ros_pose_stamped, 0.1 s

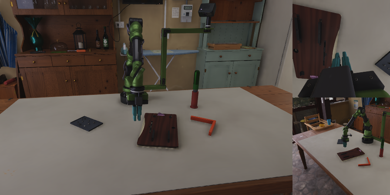R 417 -15 77, 7 -4 -100, 9 -99 5, 10. Camera 1257 -93 507, -92 14 -36, 15 99 0
pose: {position: {x: 0.4165, y: -0.0146, z: 0.0773}, orientation: {x: 0.998, y: 0.048, z: 0.034, w: 0.023}}
gripper: {position: 0.0104}

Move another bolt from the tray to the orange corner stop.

pose: {position: {x: 0.4054, y: -0.0627, z: 0.0763}, orientation: {x: 0.994, y: 0.109, z: 0.027, w: 0.019}}
